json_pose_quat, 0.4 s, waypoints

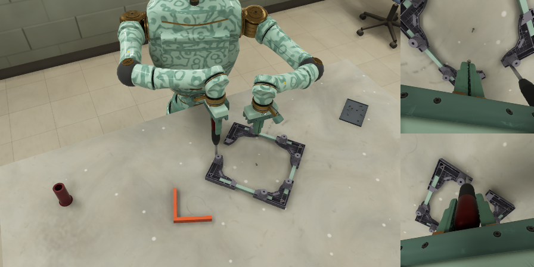R 521 51 178, 9 5 -99, -95 -28 -10, 32. L 519 204 151, 0 0 -100, 26 -97 0, 2. Base. Camera 1340 -66 1086, -66 5 -75, 7 100 0
{"right": {"position": [0.521, 0.051, 0.178], "rotation": [0.047, -0.800, 0.598, -0.024], "gripper": 0.032}, "left": {"position": [0.519, 0.204, 0.151], "rotation": [0.000, -0.992, -0.129, 0.000], "gripper": 0.002}, "base": [0.000, 0.000, 0.000]}

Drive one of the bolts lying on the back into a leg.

{"right": {"position": [0.488, 0.041, 0.171], "rotation": [0.134, -0.791, 0.590, -0.091], "gripper": 0.000}, "left": {"position": [0.519, 0.202, 0.152], "rotation": [-0.002, -0.988, -0.153, 0.001], "gripper": 0.000}}
